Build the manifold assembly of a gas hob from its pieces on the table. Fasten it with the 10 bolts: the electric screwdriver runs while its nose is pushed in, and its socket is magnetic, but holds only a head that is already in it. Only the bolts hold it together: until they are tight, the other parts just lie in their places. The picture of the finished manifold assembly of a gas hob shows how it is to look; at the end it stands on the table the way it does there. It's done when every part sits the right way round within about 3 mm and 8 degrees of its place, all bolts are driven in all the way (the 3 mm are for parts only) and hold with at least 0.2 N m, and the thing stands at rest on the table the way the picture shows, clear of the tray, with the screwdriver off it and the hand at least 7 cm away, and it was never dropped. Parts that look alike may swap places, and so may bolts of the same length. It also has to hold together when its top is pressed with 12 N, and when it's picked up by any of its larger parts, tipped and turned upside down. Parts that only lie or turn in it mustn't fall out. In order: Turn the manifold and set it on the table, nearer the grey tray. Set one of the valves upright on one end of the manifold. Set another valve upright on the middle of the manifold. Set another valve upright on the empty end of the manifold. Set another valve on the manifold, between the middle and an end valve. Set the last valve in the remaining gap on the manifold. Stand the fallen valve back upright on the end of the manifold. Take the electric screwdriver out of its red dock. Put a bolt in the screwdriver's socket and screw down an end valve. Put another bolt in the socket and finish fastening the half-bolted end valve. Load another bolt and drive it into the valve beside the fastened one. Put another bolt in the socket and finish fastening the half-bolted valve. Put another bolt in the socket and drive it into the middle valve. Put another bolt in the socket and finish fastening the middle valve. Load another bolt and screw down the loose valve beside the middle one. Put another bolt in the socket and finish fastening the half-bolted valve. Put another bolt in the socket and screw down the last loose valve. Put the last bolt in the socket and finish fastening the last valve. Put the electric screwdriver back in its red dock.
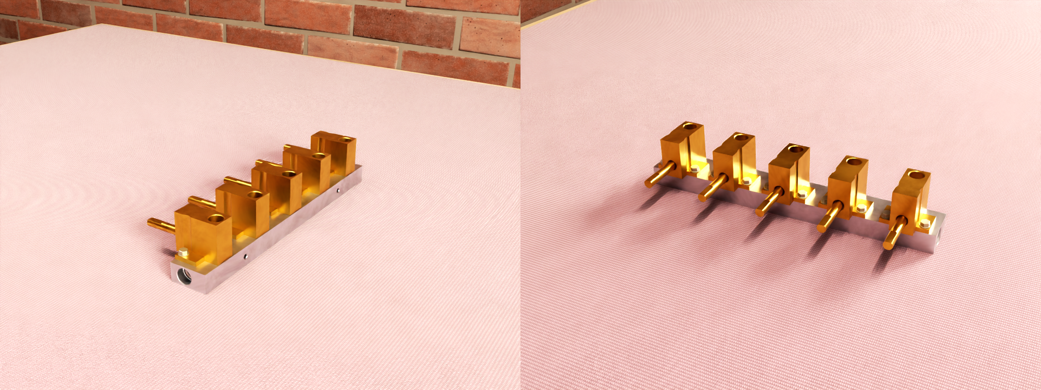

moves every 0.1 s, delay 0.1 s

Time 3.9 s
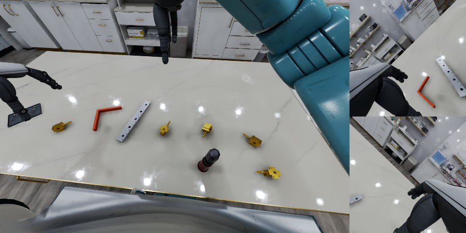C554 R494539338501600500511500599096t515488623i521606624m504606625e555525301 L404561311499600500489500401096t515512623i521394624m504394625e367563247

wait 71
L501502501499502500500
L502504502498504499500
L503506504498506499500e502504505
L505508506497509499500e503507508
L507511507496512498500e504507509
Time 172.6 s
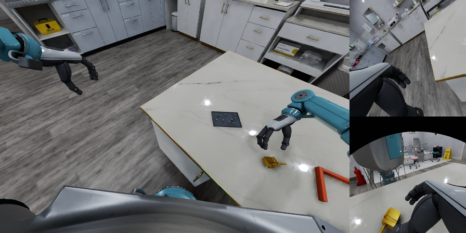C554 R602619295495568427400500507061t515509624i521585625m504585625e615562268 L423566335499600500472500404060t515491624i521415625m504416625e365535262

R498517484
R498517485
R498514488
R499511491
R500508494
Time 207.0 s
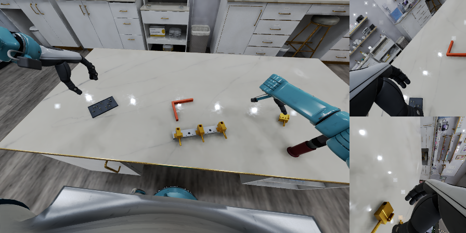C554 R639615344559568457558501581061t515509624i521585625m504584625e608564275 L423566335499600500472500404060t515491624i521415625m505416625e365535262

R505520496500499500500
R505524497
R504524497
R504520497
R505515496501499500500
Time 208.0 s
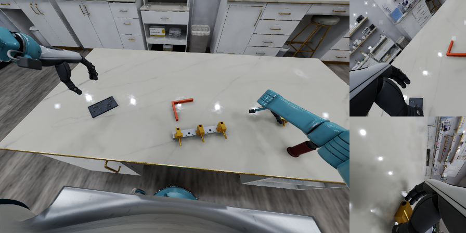C554 R643630341560568458557500582061t515509624i521585625m504584625e607570273 L423566335499600500472500404060t515491624i521415625m505416625e365535262

hold
Rt500502500i500498500m500498500
Rt500505500i500495500m500495500
Rt500505500m500495500
Rt500505500i500495500m500495500
Rt500504500i500495500m500495500
Rt500504500i500495500m500495500
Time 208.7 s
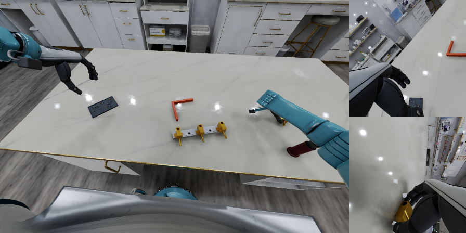C554 R643630341560568458557500582050t515514624i521579625m504578625e607570273 L423566335499600500472500404060t515491624i521415625m505416625e365535262

Rt500504500i500495500m500495500
Rt500504500i500495500m500499500
Rt500504500i500501500
Rt500504500i500502500m500501500
Rt500502500i500496500m500498500
Rt500511498i500490498m500494498
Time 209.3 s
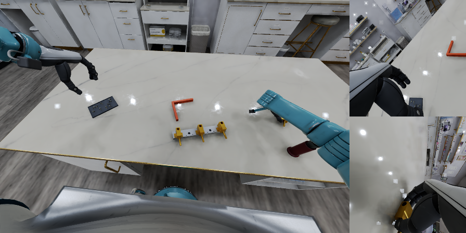C554 R643630341560568458557500582040t515520625i521575626m504575626e607570273 L423566335499600500472500404060t515491624i521415625m504416625e365535262

Rt501519496i499485497m500491498
Rt502523494i499484496m500491497
R500500500t502523494i499484497m500491498
Rt502523494i500484496
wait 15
R500499500
R500496500
R499491500
R497485501500500501500
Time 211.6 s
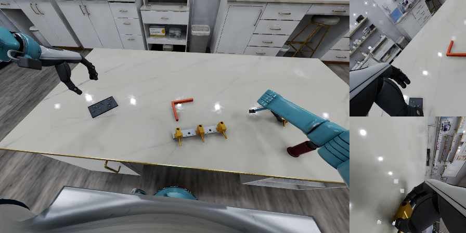C555 R643629341560568458557500582037t516521624i522572625m504573625e607569272 L423566334499600500472500404060t515491624i521415625m504416625e365535262

R492480500500499503500
R484477497501498506500
R476476494502498510500
R468478492503497514500e517488486
R462480491503496517500
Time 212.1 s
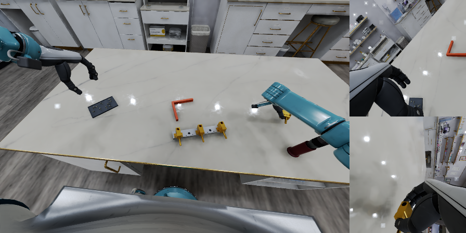C554 R635619340553576462554504584037t516521624i522572625m504573625e614565267 L423566335499600500472500404060t515491624i521415625m504416625e365535262

R460482491504495518500
R461484492504495519500t501524494
R461486493503495519500
R460488494503496519500
R459491493503496519500
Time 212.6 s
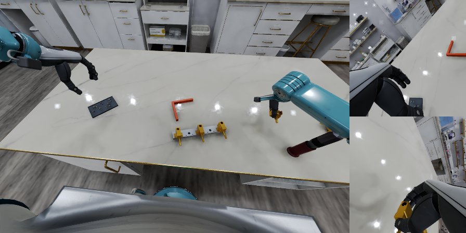C554 R613611336529591472543514589037t516521624i522572625m504573625e620562261 L423566334499600500472500404060t515491624i521415625m504416625e365535262

R459493491504495519500e507497490
R459494490504495519500
R460496490504495519500
R460497491503496519500
R460496491503496519500
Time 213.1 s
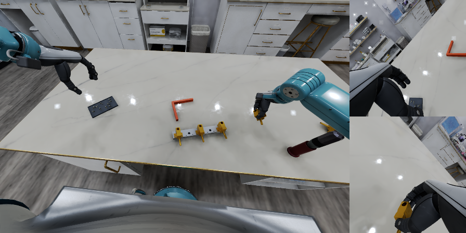C555 R591608332499598480529519594037t516521624i522572625m504573625e622562255 L423566334499600500472500404060t515491624i521415625m504416625e365535262

R460495492504495519500
R460495492504495519500
R461496492504495519500
R461498493504495519500
R460499493504495518500
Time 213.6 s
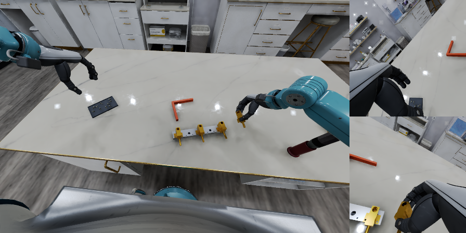C555 R569606328468594486514520597037t515521624i522572625m504573625e623565251 L423566334499600500472500404060t515491624i521415625m504416625e365535262

R459499493504495518500
R459499492504495519500e497510495
R461501492503496519500
R461503492503496519500
R460504493504495518500
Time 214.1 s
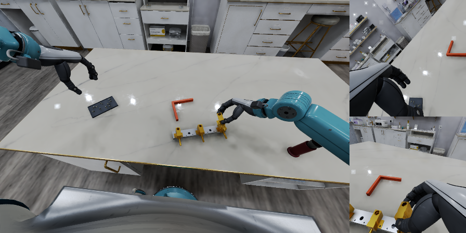C555 R546606324440579488500515599037t515521624i522572625m504573625e620572248 L423566334499600500472500404060t515491624i521415625m505416625e365535262

R459504493504495518500
R459505493504495518500
R461507492504495518500
R465511492504496516500
R473515493503497513500
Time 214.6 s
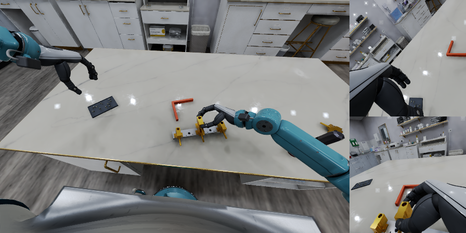C555 R524608321419557486487505599037t515521624i522572625m504573625e612584247 L423566334499600500472500404060t515491624i521415625m505416625e365535262

R482518495502498509500
R491519496501499505500
R497517497
R500512498t503524494i499485497
R501507499
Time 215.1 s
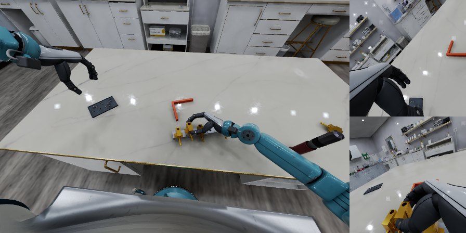C555 R517617318413547486484501599037t514521624i522572625m504573625e608589245 L423566334499600500472500404060t515491624i521415625m505416625e365535262

hold
hold
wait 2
Rm501491498
Rt504524494
hold
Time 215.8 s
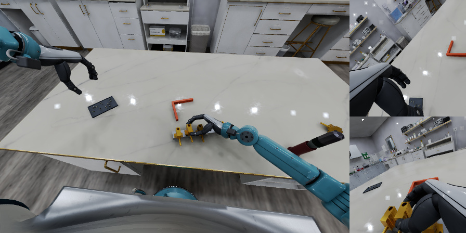C555 R517618318413548486484501599037t515521624i521572626m504573626e608589245 L423566334499600500472500404060t515491624i521415625m504416625e365535262

Ri499484496
hold
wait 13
R500500500
R500501499
R501502499500501499500
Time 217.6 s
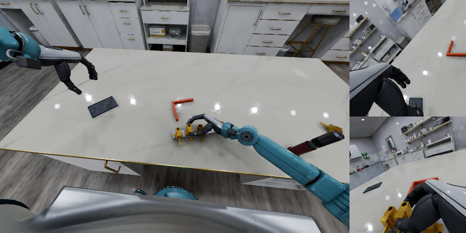C555 R517618318413548486484501599037t515521624i521572626m504573626e608589245 L423566334499600500472500404060t515491624i521415625m505416625e365535262

R502503499
R502504499499501499500
R501506499499501499500
R501506500
R500505501
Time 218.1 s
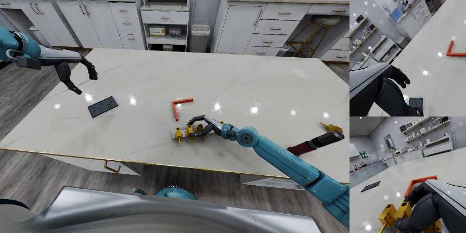C555 R518620318414549487486502599037t516521624i521572626m504573626e608589244 L423566334499600500472500404060t515491624i521415625m504416625e365535262

R500504500
R500503500
Rt502524493m500492497
hold
R500500500i499485496
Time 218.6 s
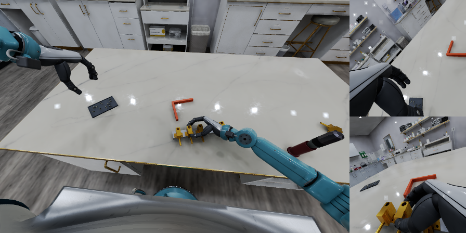C554 R518622318414549487486502599037t516520624i521572625m504573625e608590244 L423566334499600500472500404060t515491624i521415625m504416625e365535262

hold
Rt501524494
hold
hold
hold
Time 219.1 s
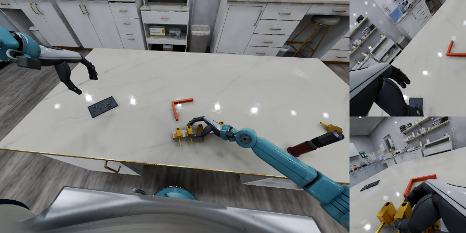C554 R518622318414549487486502599037t515520624i521572625m504573625e608590244 L423566334499600500472500404060t515491624i521415625m504416625e365535262

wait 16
Rm500493498
hold
hold
hold
Rt502522494i500487497
Rt501510498i500494499m500497499
Rt500499500i500501500m500501500
Rt500499500
Rt500499500i500502500m500502500
Rt500499500i500502500m500502500
Rt500497500i500504500m500504500
Rt500493500i500506500m500506500
Rt500495500
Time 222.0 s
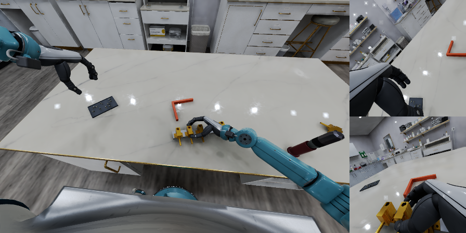C554 R518622318414549487486502599048t515515624i521578625m504578625e608590244 L423566334499600500472500404060t515491624i521415625m505416625e365535262

Rt500498500
hold
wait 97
R500499500 L499501499500501500500
R502497500 L496504497498503498500
R505494501 L492509493496506496500
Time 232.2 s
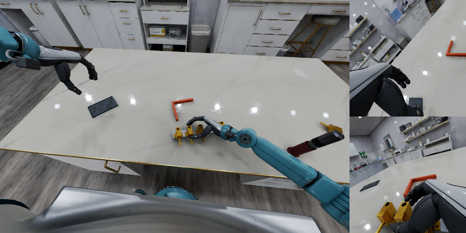C554 R518621318414549487486502599053t515513624i521580625m504581625e608589244 L422566334500600499470499405060t515491624i521415625m505416625e365535260

R509488501 L484516488493511493500
R514481500501500499500 L477523484490515491500
R520475500501500497500 L473529480488519488500
R526472500501500493500t500497500i500504500m500503500 L471533477487521487500
R532470500501500489500 L468535477486522486500
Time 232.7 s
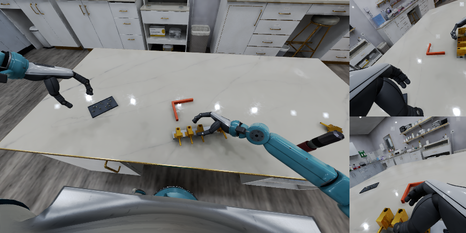C554 R527611318416554488486501599054t515512624i521581625m504582625e615582243 L411579324514597478444490418060t515491624i521415625m505416625e363534250

R537469499502501485500 L468535477486523486500
R541468499502501482500 L470537476486523486500
R542468499502501480500 L472538475486523486500
R541467499502501480500 L472537477486523487500
R540467498503500480500 L472535480487522488500
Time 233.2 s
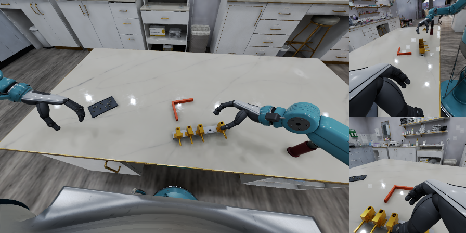C554 R549595317438578492489502599059t515510624i521584625m504584625e627562240 L395598310522582447414491451060t515491624i521415625m505416625e364539259

R540468497503500480500 L474532481488520489500
R541468496502501480500 L478527483489517490500
R542468496502501480500 L485519488492513494500
R543469496502501480500 L492512493496508497500
R544469498502501480500 L497506496498504499500
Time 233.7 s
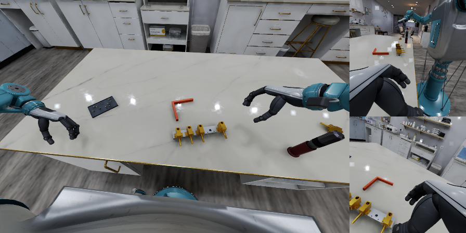C555 R572579315470595496492501600059t515510624i521584625m504584625e632546234 L385609302518569430403500475060t515491624i521415625m505416625e371550272

R542469499502501481500 L499502499
R536471501502500483500
R529476501502500486500
R520484501501501489500
R512491500500501493500
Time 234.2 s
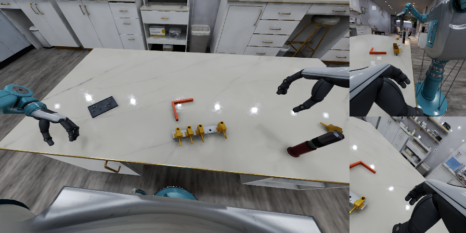C554 R591566315498600500493500600059t515510624i521584625m504584625e632541234 L385610302517568429403500476060t515491624i521415625m505416625e371550273

hold
hold
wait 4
B500499499
B501492494
B502480484
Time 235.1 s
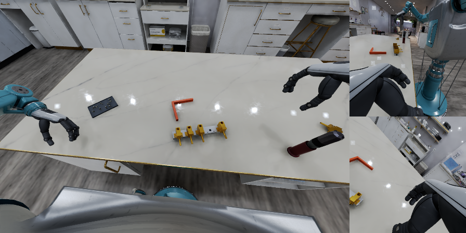C554 R592565315500600500493500600059t515510624i521584625m504584625e634541234 L385610302517568429403500476060t515491624i521415625m505416625e372550274

B504465473
R504501500 B505453464
B505444459
B505441456
B505442456
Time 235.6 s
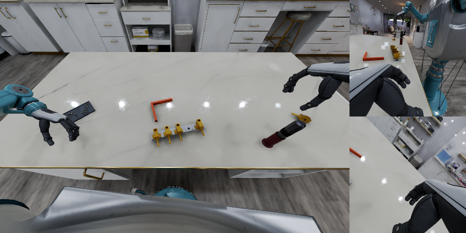C555 R592565315500600500493500600059t515510624i521584625m504584625e636541232 L385610302517568429403500476060t515491624i521415625m505416625e376550275

B504447458
B504455465
B503466474
B502480485
B502492493
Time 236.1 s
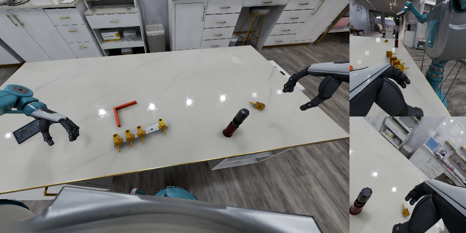C555 R592565315500600500493500600059t515510624i521584625m504584625e632541234 L385609302517568429403499477060t515491624i521415625m505416625e371550273

B504491492
B509479482
B514464471
B518452463
B520446458
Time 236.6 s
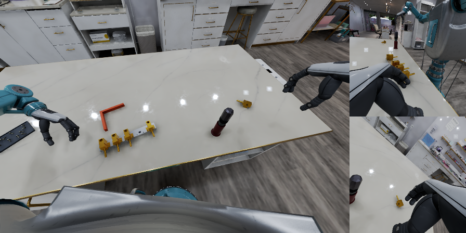C555 R592565315500600500493500600059t515510624i521584625m504584625e636541233 L385610302517568429403500476060t515491624i521415625m505416625e375550276

B520444455
B520446457
B518451461
B515460468
B510473478
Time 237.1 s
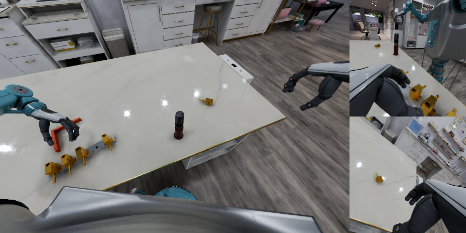C555 R592565315500600500493500600059t515510624i521584625m504584625e634541233 L385610302517568429403499477060t515491624i521415625m505416625e373550275

B505487489
B504494494
B509489489
B517477478
B525465468
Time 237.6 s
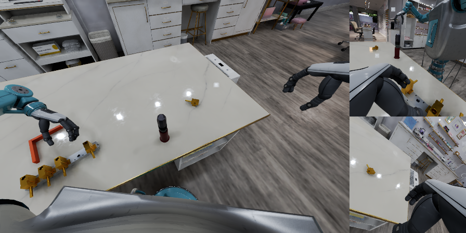C554 R592565315501600500493500600059t515510624i521584625m504584625e636541234 L385610302517568429403500476060t515491624i521415625m505416625e375550276

B530457460
B534452456
B535451455
B533453457
B529458461
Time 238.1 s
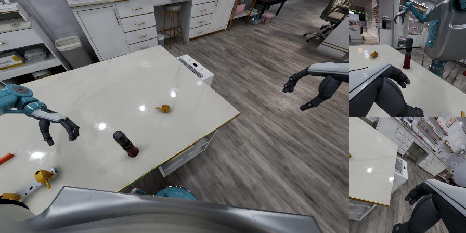C555 R592565315500600500493500600059t515510624i521584625m504584625e635541233 L385610302517568429403500476060t515491624i521415625m505416625e375550276

B523466469
B516477479
B508489489
B506495494
B512492489
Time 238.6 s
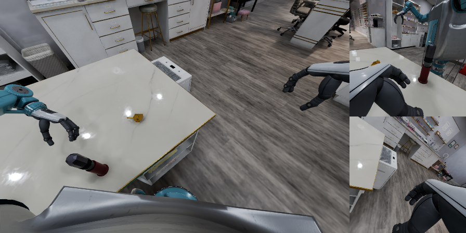C555 R592565315500600500493500600059t515510624i521584625m504584625e632541234 L385610302517568429403499477060t515491624i521415625m505416625e371550273

B523482479
B533472469
B541465462
B545462458
B546461457
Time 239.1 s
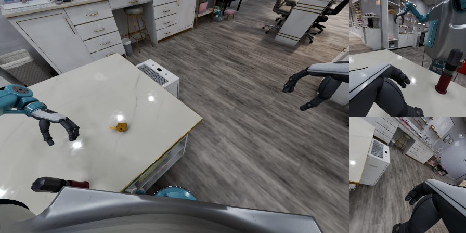C554 R592565315500600500493500600059t515510624i521584625m504584625e635541235 L385610302517568429403500476060t515491624i521415625m505416625e375550278

B544463459
B538468464
B530475471
B520484480
B509493491
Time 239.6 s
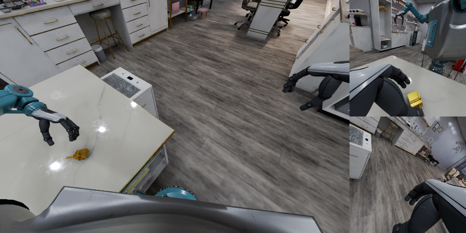C555 R592565315500600500493500600059t515510624i521584625m504584625e633541234 L385610302517568429403499477060t515491624i521415625m505416625e372550274

hold
hold
hold
hold
hold
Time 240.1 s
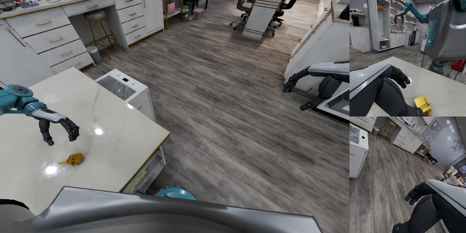C555 R592565315500600500493500600059t515510624i521584625m504584625e632541234 L385610302517568429403500476060t515491624i521415625m505416625e371550273

hold
hold
hold
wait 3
L501503500
L502507499
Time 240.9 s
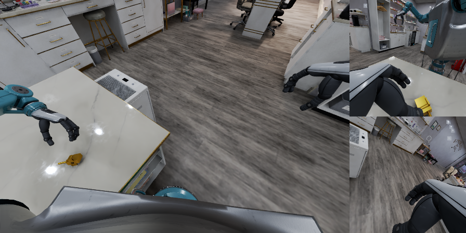C554 R592565315500600500493500600059t515510624i521584625m504584625e632541234 L385610302517568429403500476060t515491624i521415625m505416625e371551273

L504512499500501500500
L506516500
L506515500500501500500
L505511499500501500500
L503507499
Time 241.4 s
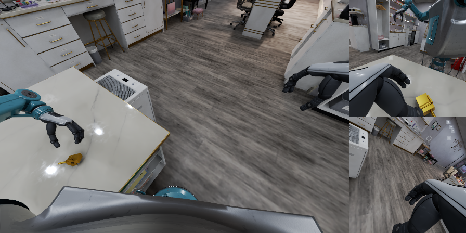C555 R592565315500600500493500600059t515510624i521584625m504584625e632541234 L387616301516568428403500478060t515491624i521415625m505416625e373554275

hold
hold
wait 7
L500501499
L500503497
L501507492
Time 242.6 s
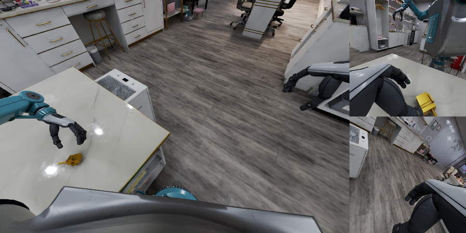C554 R592565315500600500493500600059t515510624i521584625m504584625e632541234 L388618301516568428402500478060t515491624i521415625m505416625e373554275

L502512487501500500500
L502515483
L501514483
L501513486500499500500
L502511490
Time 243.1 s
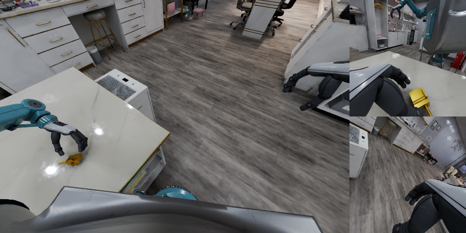C554 R592565315500600500493500600059t515510624i521584625m504584625e632541234 L388624294516569429402500478060t515491624i521415625m505416625e371554270

L502508494
L501505496
L501503498
hold
hold
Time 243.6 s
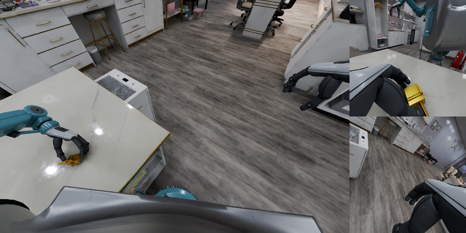C554 R592565315500600500493500600059t515510624i521584625m504584625e632541234 L389627291516569429403500477060t515491624i521415625m505416625e370555269

Lt500497500i500503500m500502500
Lt500494500i500506500m500505500
hold
Lt500495500i500505500m500505500
Lt500496500i500505500m500505500
Lt500496500m500505500
